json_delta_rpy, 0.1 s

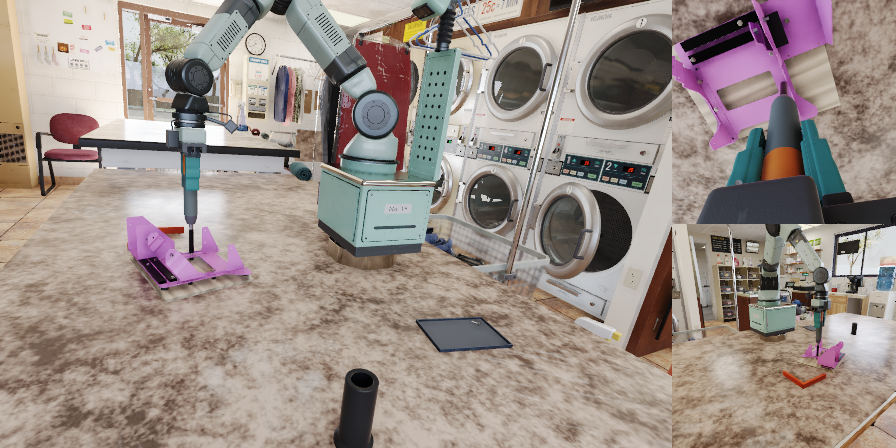R 446 -37 192, 0 1 -100, 14 -99 -1, 30. Camera 500 835 371, -42 -86 -28, -91 41 10

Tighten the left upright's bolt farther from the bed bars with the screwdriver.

{"arm": {"position": {"x": 0.1, "y": -0.3, "z": 4.0}, "grip": 0.00}}
